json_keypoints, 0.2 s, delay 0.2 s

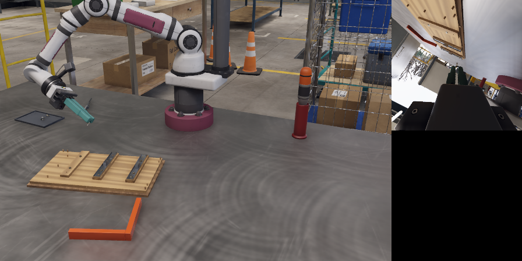R 323 -169 867, 14 89 -44, -91 -5 -41, 5. Camera 1176 582 1318, -82 -39 -41, -42 91 -1
{"arm": {"points": [305.5, -275.6, 920.0, 334.5, -168.7, 872.1, 311.3, -170.0, 861.8]}}

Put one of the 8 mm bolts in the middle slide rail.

{"arm": {"points": [330.5, -203.3, 871.8, 362.8, -90.3, 844.5, 338.4, -86.0, 844.8]}}
